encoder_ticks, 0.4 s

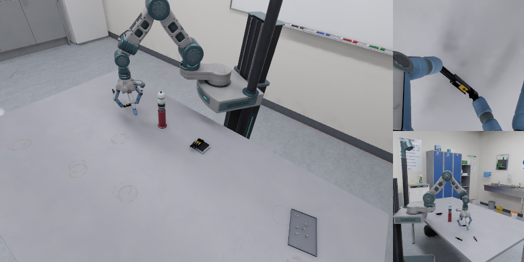R joints 17 -13 30 118 0 32 -12, 562 -74 47, 0 0 -100, 99 13 0, 66, tips 0 -42 157, 114 0 146, 0 43 158, -114 0 146. Torso joints 573. Base. Camera 633 988 785, -32 -67 -67, -93 37 7
2243,1901,2391,3391,2050,2411,1914,66,0,-42,157,114,0,146,0,43,158,-114,0,146,573,0,0,2048

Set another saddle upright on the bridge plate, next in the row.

2189,1844,2424,3320,2050,2450,1792,52,0,-40,157,114,0,146,0,38,157,-114,0,146,573,0,0,2048
